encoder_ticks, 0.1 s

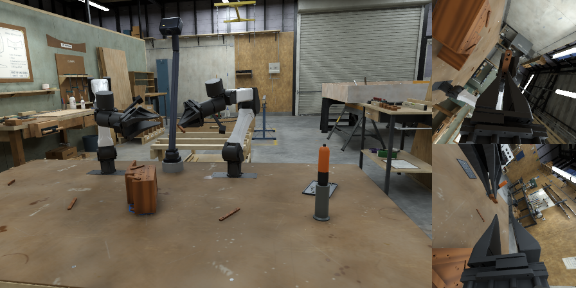R joints 33 5 112 -16 41 103, 345 70 288, 13 98 -13, 39 7 92, 26. L joints 19 -48 137 17 57 -78, 323 150 264, 58 -78 -25, 43 4 90, 10. Camera 1331 450 419, -96 -17 -21, -17 99 -3
2421,2106,3324,1871,2511,3225,26,2263,1507,3612,2243,2696,1161,10

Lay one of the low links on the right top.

2421,2106,3324,1871,2511,3225,26,2289,1537,3603,2195,2678,1182,0
